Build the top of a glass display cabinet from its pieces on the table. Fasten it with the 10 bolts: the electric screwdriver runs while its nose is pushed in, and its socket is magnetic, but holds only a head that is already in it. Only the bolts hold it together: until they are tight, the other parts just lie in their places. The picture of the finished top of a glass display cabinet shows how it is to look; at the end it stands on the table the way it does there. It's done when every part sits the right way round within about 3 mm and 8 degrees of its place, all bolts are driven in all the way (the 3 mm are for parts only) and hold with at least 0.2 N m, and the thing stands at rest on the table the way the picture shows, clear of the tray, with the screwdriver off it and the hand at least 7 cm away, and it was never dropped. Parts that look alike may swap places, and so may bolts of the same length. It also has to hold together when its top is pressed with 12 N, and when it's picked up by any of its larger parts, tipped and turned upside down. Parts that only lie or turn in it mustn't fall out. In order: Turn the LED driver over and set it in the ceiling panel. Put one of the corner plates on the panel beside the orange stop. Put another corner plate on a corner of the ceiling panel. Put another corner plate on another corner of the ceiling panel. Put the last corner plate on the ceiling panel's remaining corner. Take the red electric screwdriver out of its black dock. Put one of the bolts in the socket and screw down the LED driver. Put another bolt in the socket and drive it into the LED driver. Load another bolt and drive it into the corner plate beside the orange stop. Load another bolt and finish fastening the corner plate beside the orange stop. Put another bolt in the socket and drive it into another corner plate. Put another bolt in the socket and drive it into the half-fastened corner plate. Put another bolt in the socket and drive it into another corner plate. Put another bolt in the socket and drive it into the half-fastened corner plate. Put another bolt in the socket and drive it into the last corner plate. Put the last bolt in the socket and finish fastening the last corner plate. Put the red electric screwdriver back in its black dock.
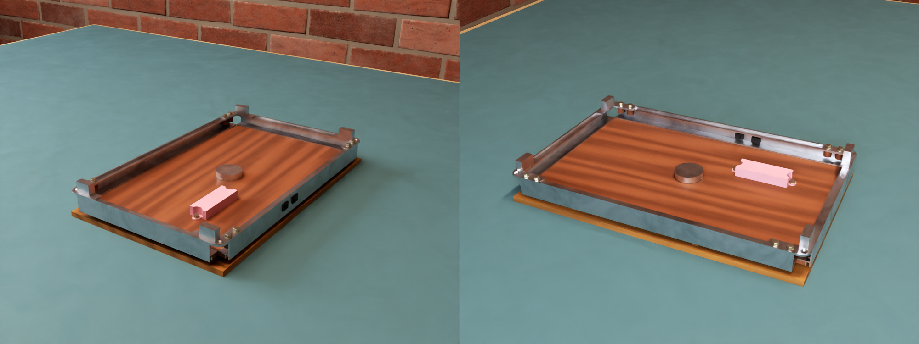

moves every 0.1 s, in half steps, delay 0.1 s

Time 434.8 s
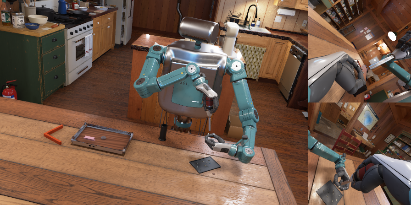C526 R592648550516598490563482425026t515525624i523566625m505565624e506642584 L596684549440481578580490559000t518461606i519449608m507455563e663672591

hold
hold
hold
hold
hold
hold
hold
hold
hold
hold
hold
hold
hold
Rt502531489
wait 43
L501494499
L502490496
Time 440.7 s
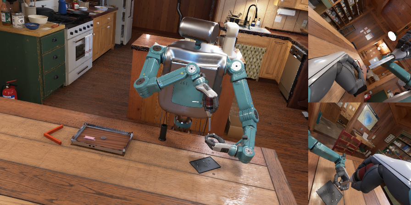C526 R592648550516598490563482425026t515525624i523566625m505565624e506642584 L596684549441481578580490559000t518461606i519449608m507455563e663672591

L503486494
L502484496
L502484496
L503486497
L503488497
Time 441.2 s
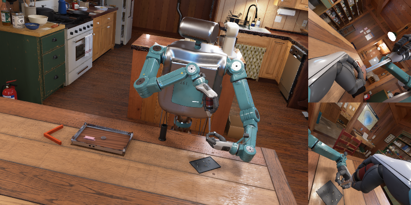C526 R592648550516598490563482425026t515525624i523566625m505565624e506642584 L597681548440481578580490559000t518461606i519449608m507455563e664671591

L501492499
L500494500
hold
L499498501
hold
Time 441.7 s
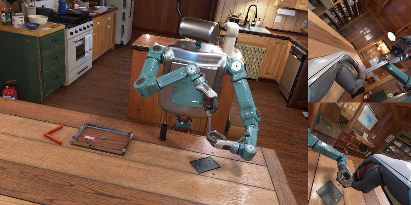C526 R592648550516598490563482425026t515525624i523566625m505565624e506642584 L597679548440481578580490559000t518461606i519449608m507455563e665671591

L499498501
L500500503
L500500503
L499500501
L499500501
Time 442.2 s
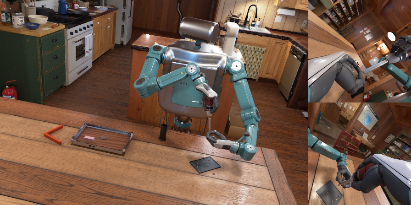C526 R592648550516598490563482425026t515525624i523566625m505565624e506642584 L597679548440481578580490559000t518461606i519449608m507455563e665671591

L499500501500502500500
L500498500499508496500
L500498500497516494500
L499498499497518494500
Rm501486493 L499500499499518496500
L501498499
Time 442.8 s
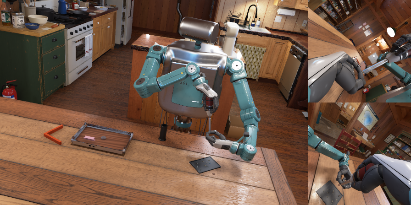C526 R592648550516598490563482425026t515525624i523566625m505565624e506642584 L597679548447483583585488551000t518461606i519449608m507455563e663669587

L500498500499504499500
Rm499487494
hold
hold
Rm499486494
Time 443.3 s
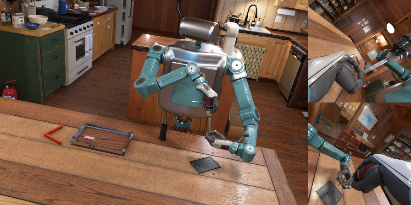C526 R592648550516598490563482425026t515525624i523566625m506565624e506642584 L597679548451484586587487547000t518461606i519449608m507455563e661668584

hold
hold
L500500500
hold
hold
hold
Rt503531489
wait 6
L500500500499494501500
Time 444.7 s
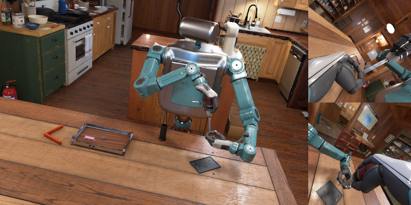C526 R592648550516598490563482425026t515525624i523566625m506565624e506642584 L597679548451484586587488547000t518461606i519449608m507455563e661668584

L500500500499488501500
L501498501499484501500
L501498501497482503500
Rt504531489 L501498501494476503500e532508536
L501498501494472503500
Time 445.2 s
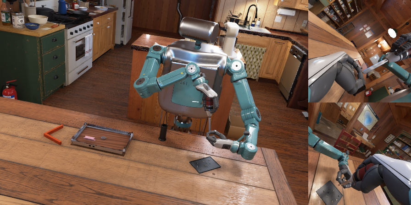C526 R592648550516598490563482425026t515525624i523566625m506565624e506642584 L596679548439486578579491560000t518461606i519449608m507455563e667670591

Ri498486496 L501500501494468503500
L501502501494466503500
L503500500494466503500
L503498503494468505500
L501498501494468505500
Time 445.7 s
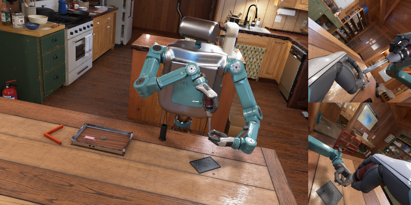C526 R592648550516598490563482425026t515525624i523566625m506565624e506642584 L596679547421488560560496580000t518461606i519449608m507455563e673674603

L500498500494470503500
L500500500499486501500
L500500500500506500500
L497500500504520499500
L497500500506526497500
